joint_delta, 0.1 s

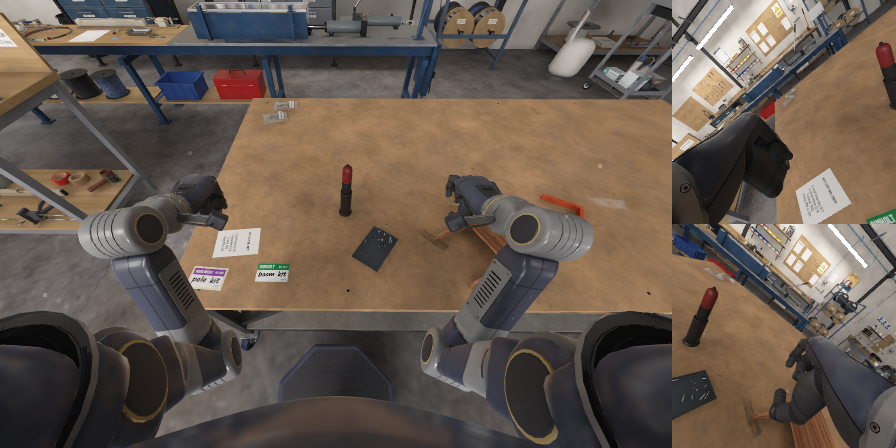R joints 18 16 5 133 18 -94 -12, 446 -271 253, 34 1 -94, 94 0 34, 22, tips 17 21 107, 17 73 108, 6 44 74, -10 40 66, -21 39 60. L joints 29 17 -8 132 19 -93 -9, 448 270 255, 34 0 -94, -94 0 -34, 0, tips 21 -44 81, 18 -47 124, 6 -43 74, -10 -40 66, -22 -39 59. Torso joints 577. Base. Head 0 55. Camera 105 -1 667, 57 0 -82, 0 -100 0

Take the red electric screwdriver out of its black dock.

R500500500500500500500501t500500500m500500500r500500500l500500499 Lt500500500i500499500m500500500r500500499l500500500 B500500500
